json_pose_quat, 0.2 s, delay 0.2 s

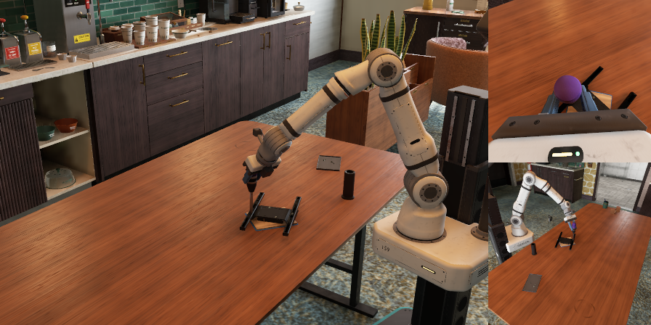R 394 -439 156, -6 -61 -79, -100 10 0, 37. Base. Camera 1498 866 930, -59 -71 -39, -77 64 0
{"arm": {"position": [0.394, -0.439, 0.156], "rotation": [0.239, 0.635, -0.701, 0.218], "gripper": 0.037}, "base": [0.000, 0.000, 0.000]}

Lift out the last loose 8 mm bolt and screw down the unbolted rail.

{"arm": {"position": [0.394, -0.439, 0.161], "gripper": 0.027}}
